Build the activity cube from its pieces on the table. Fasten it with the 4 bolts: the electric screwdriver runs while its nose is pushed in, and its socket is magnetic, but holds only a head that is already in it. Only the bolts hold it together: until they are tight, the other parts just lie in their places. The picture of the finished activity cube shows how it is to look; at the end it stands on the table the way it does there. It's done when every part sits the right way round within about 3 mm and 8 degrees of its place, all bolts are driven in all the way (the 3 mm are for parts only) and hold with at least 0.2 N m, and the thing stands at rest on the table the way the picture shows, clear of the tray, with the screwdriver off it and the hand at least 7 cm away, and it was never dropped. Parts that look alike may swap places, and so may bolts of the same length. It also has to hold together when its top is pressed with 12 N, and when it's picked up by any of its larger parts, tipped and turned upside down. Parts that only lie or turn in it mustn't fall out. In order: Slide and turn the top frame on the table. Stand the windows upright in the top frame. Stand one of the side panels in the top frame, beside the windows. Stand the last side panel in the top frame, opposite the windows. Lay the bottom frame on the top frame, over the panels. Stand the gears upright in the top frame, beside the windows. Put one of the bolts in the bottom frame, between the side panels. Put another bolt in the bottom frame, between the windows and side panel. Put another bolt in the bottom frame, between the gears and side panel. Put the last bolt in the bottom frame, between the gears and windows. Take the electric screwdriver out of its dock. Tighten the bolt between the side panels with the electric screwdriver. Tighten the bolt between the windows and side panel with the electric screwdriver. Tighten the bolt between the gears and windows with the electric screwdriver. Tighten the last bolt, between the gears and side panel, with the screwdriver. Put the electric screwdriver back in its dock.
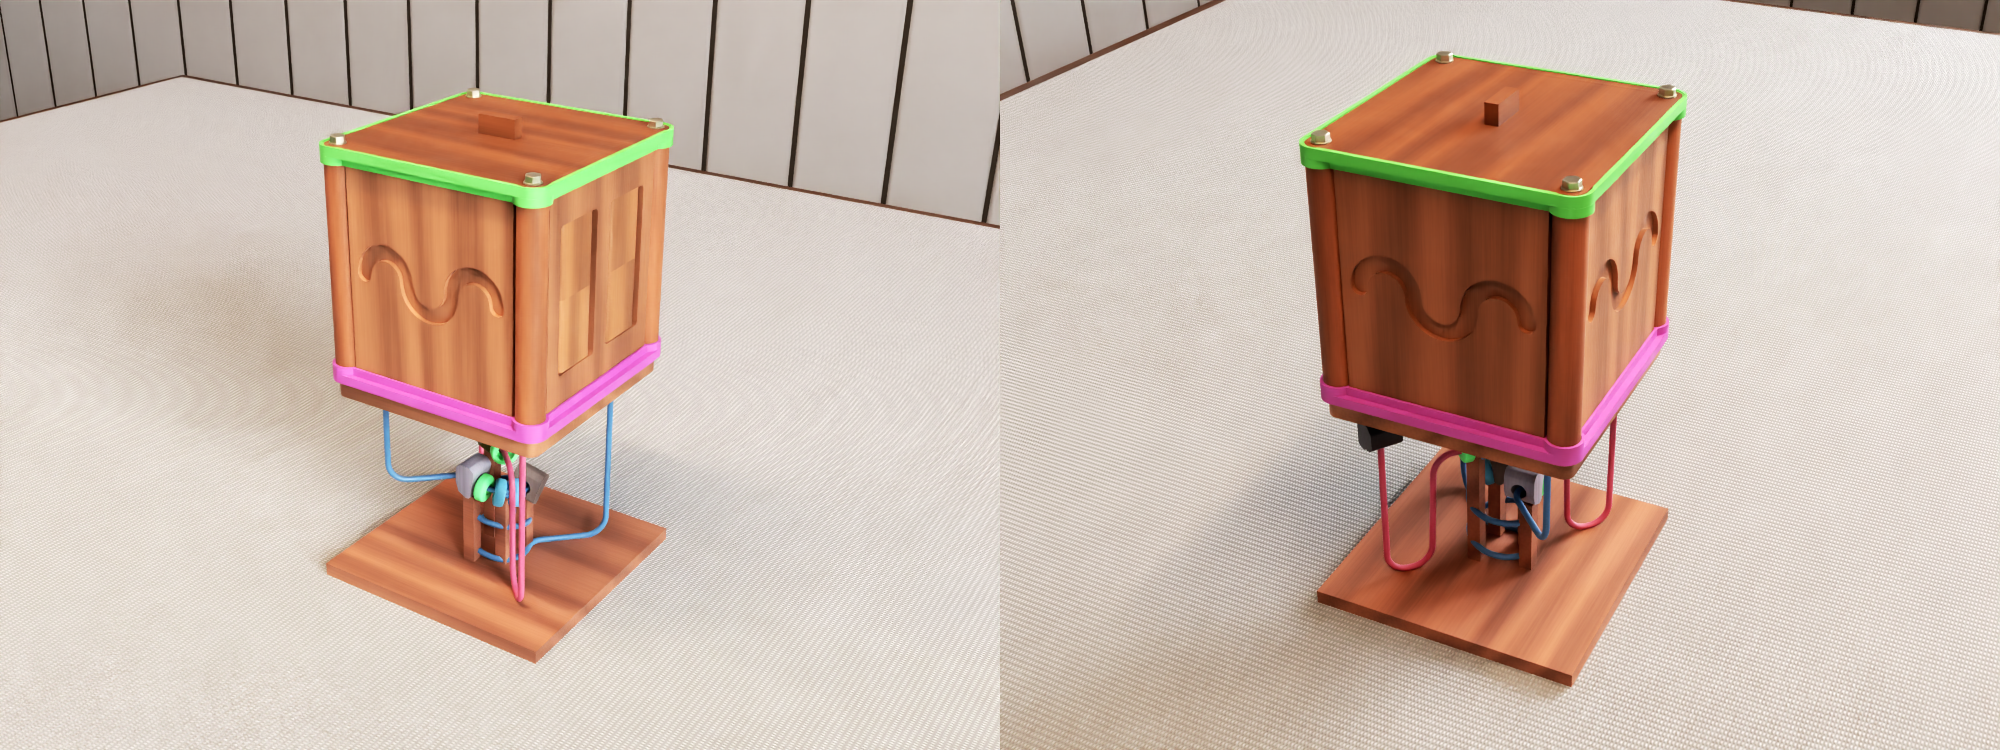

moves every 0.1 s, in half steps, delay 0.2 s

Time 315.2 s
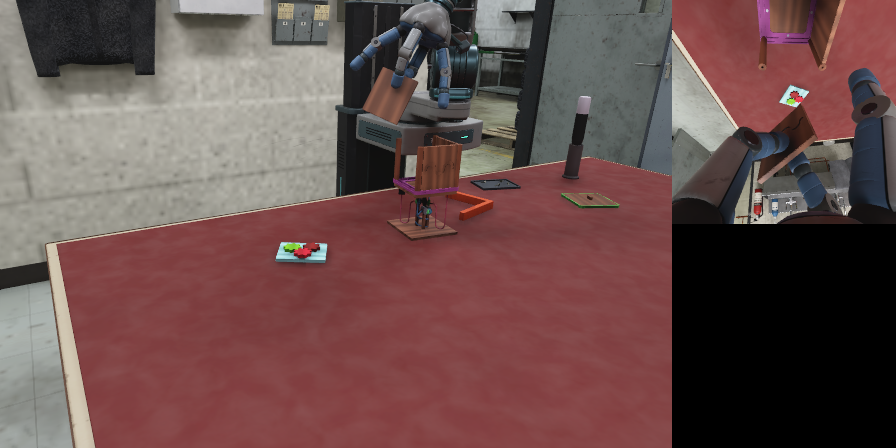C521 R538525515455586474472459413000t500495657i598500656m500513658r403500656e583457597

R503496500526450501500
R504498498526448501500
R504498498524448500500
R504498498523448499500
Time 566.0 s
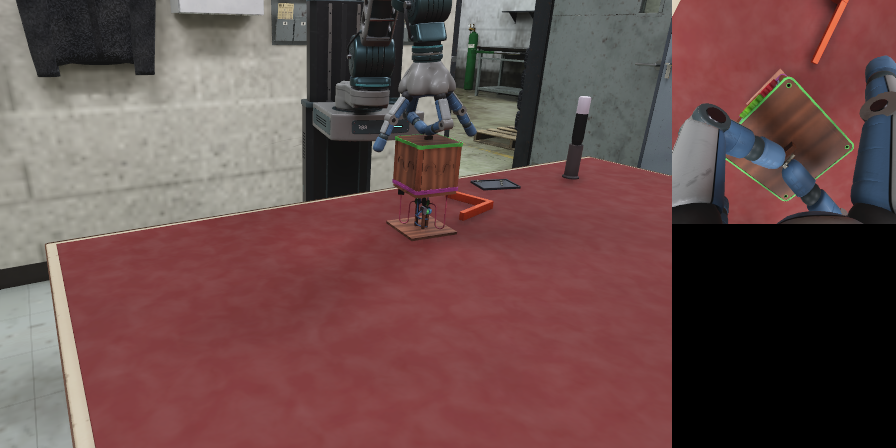C521 R554555515508600502539499408004t500488627i612500648m500511626r389500648e536466581

R478500497494468491500
R479500495492468490500
R479500495492466490500
R480500493492466490500
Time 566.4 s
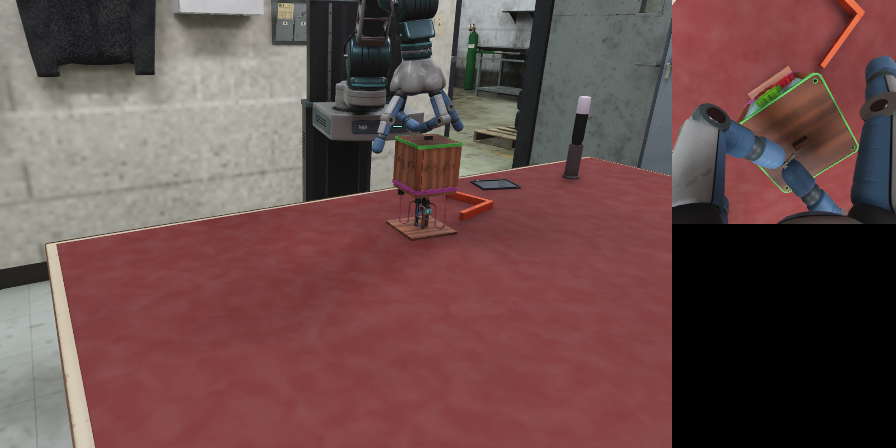C521 R550553515513599501558493419004t500488627i612500648m500511626r389500648e532466581

R483500493491468491500
R485500494491468491500
R485500494491468491500
R484500491489468492500
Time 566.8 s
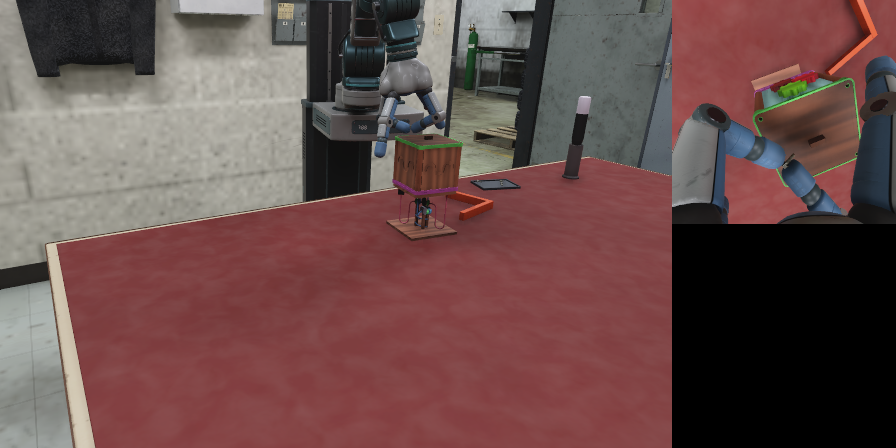C521 R546554513519598499575484436004t500488627i612500648m500511626r389500648e526466581

R489500492489468492500
R490500493489468492500
R489500492489468492500
R490500493489468492500
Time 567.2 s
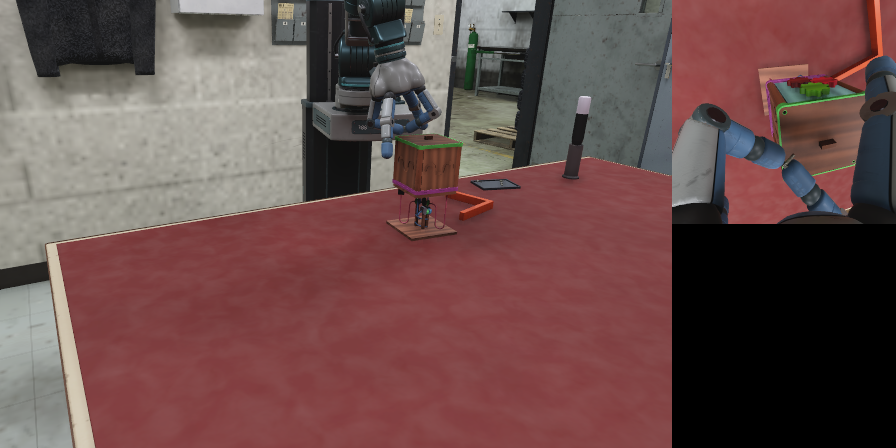C521 R543554512525597497586477455004t500488627i612500648m500511626r389500648e521467580

R493500493489468492500
R494500491486468492500
R495502489486468492500
R497502490486470492500
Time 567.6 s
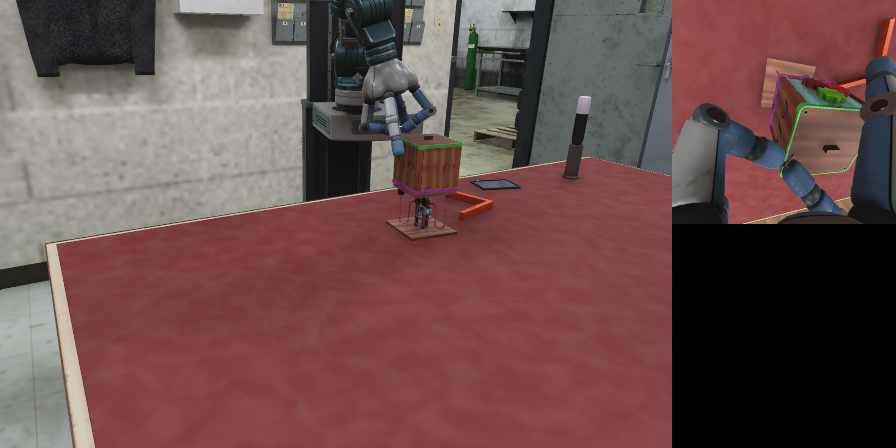C521 R541553510532595495593468483004t500488627i612500648m500511626r389500648e516468578

R497500490486470492500
R499500492486470492500
R499500492485470494500
R502500490483470493500
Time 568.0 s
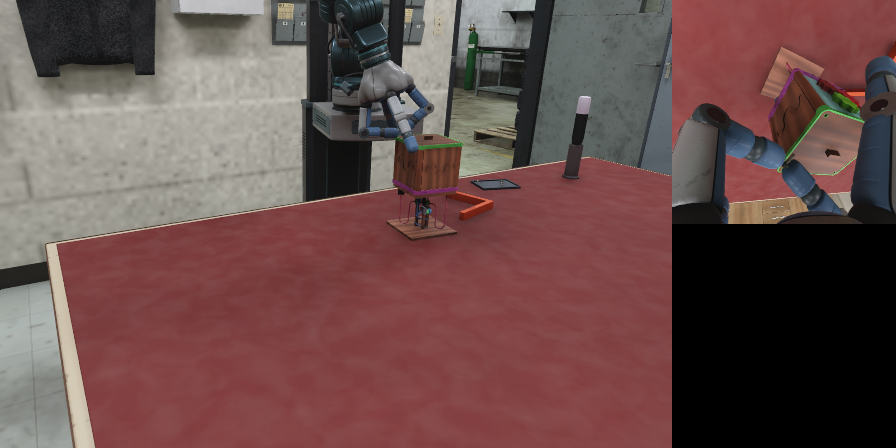C521 R541554508538592494592463509004t500488627i612500648m500511626r389500648e512470576

R504502491483470493500
R504502491483470493500
R506500492482470495500
R506500492482472495500
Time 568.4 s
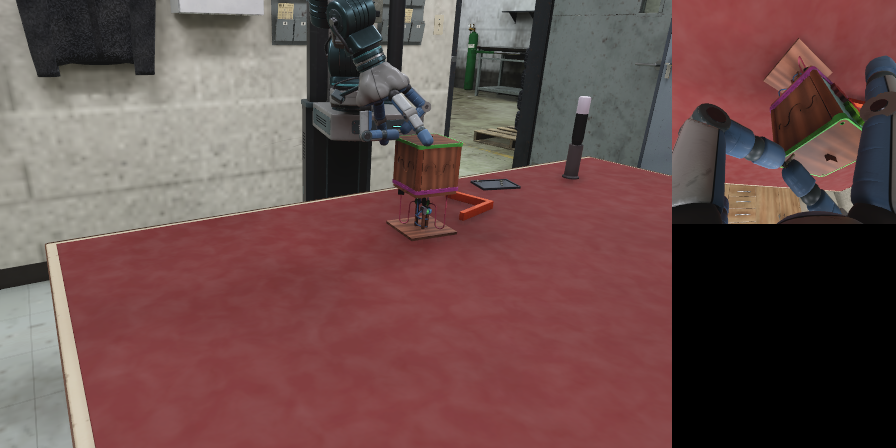C521 R541554506544590492586461534004t500488627i612500648m500511626r389500648e509472575

R506500492480472493500
R509500491480472493500
R510502492480472493500
R512502494480472493500
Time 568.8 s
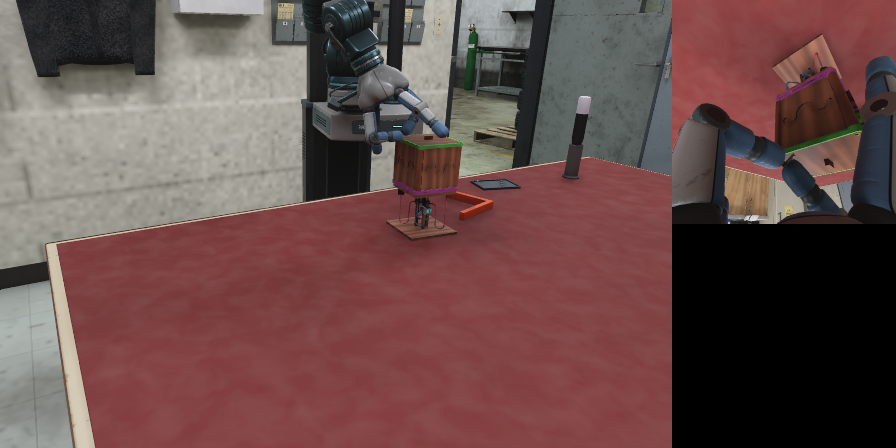C521 R543554504549586490574464557004t500488627i612500648m500511626r389500648e507474573

R513500492479472495500
R513500492479472495500
R515500493479472495500
R516500494479474495500
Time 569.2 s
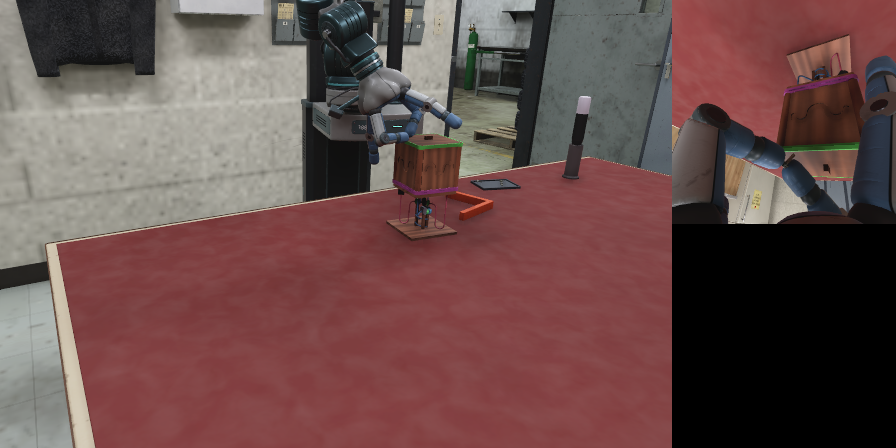C521 R545554502554583489560471574004t500488627i612500648m500511626r389500648e506477571

R518500495477474494500
R519500494476474496500
R518502495478476497500
R520502497479478495500
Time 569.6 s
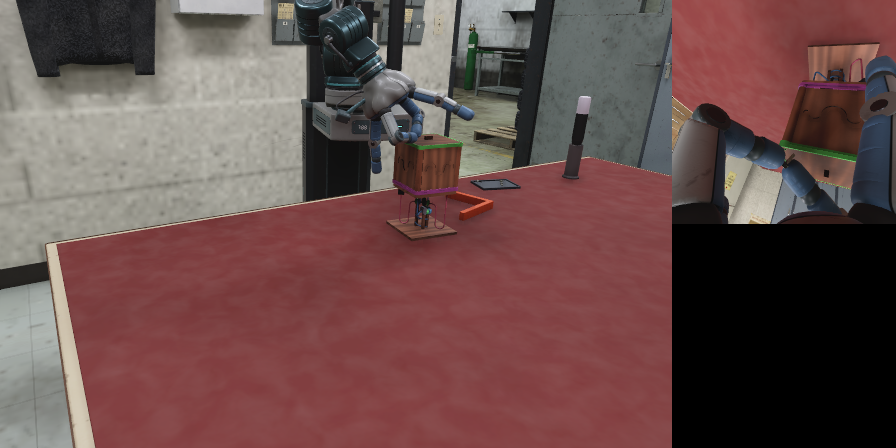C521 R549554501560579487540484590004t500488627i612500648m500511626r389500648e505479570

R516500499483484496500
R510500497490490498500
R506500499494494498500
hold
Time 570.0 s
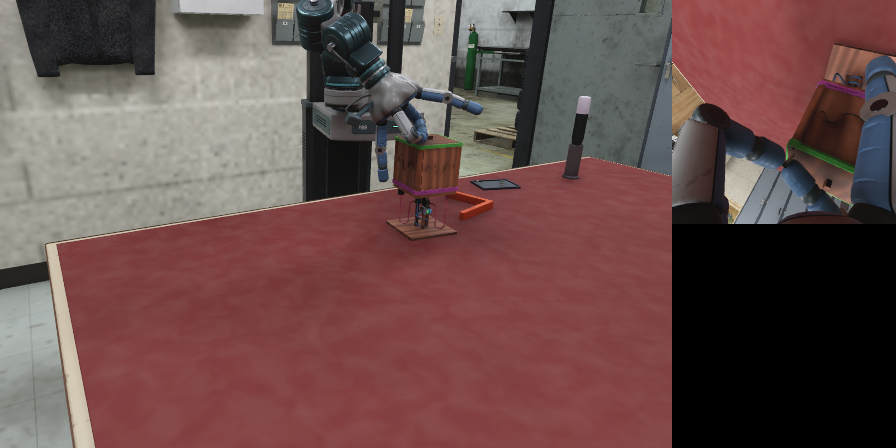C521 R553554500564575486525497597004t500488627i612500648m500511626r389500648e505480569

hold
hold
hold
hold
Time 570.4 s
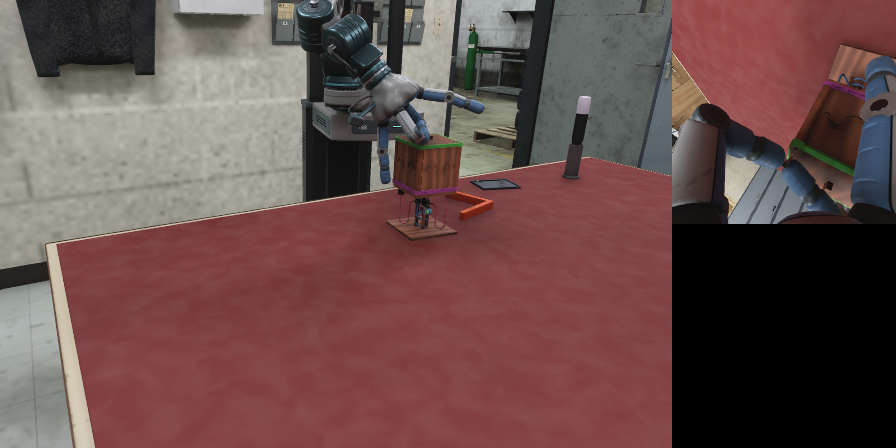C521 R554554500565574485522500598004t500488627i612500648m500511626r389500648e505480569

hold
hold
hold
hold
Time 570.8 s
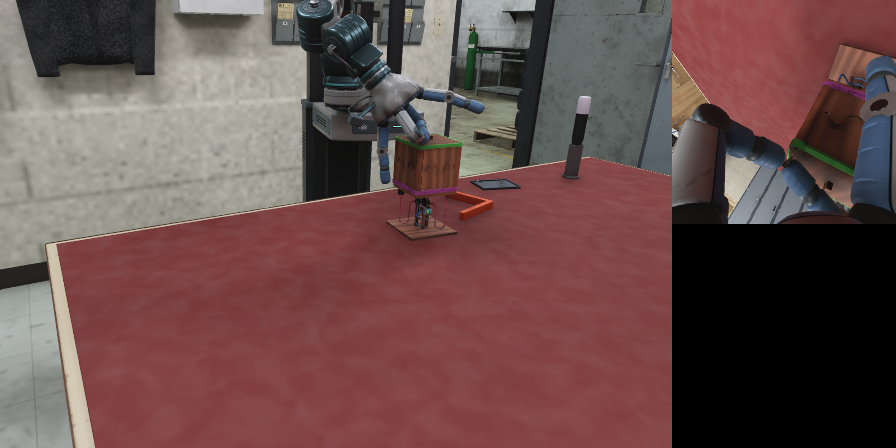C521 R554554500565574485522500598004t500488627i612500648m500511626r389500648e505480569

hold
hold
hold
hold
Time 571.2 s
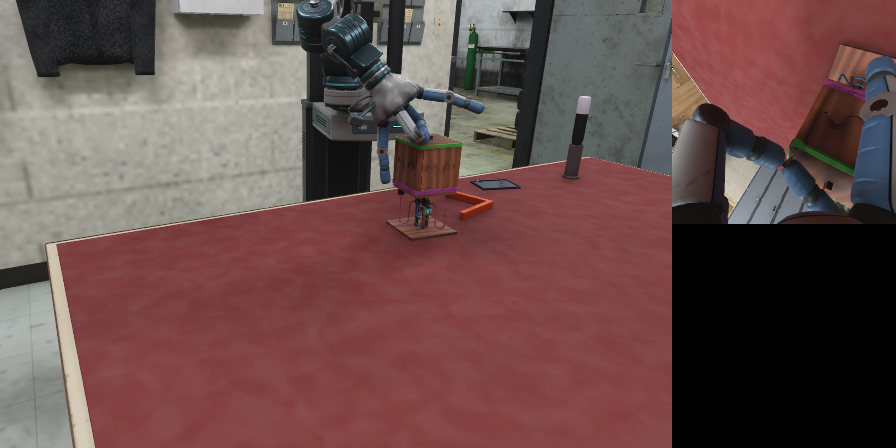C521 R554554500565574485522500598004t500488627i612500648m500511626r389500648e505480569

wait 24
R500500500498500489500
R500500500494500477500
R498502499495500479500
R500504500r499500500
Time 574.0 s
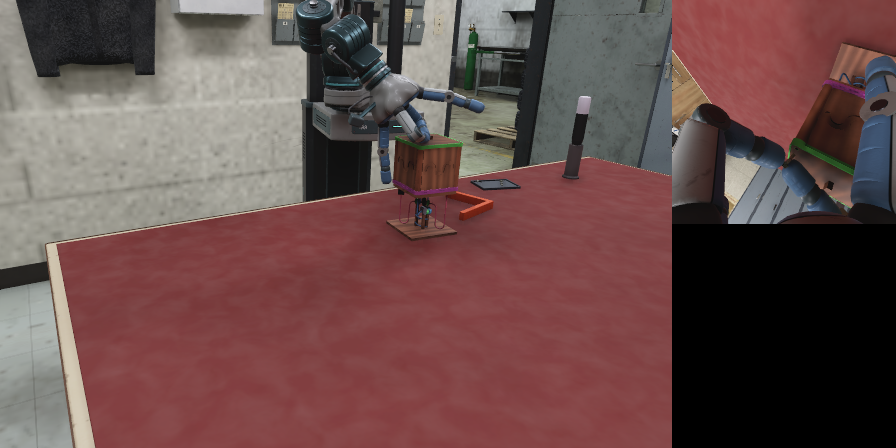C521 R554554500567572485522500598004t500488627i612500648m500511626r389500648e504481569

hold
R503502502
R502502501
R503502500
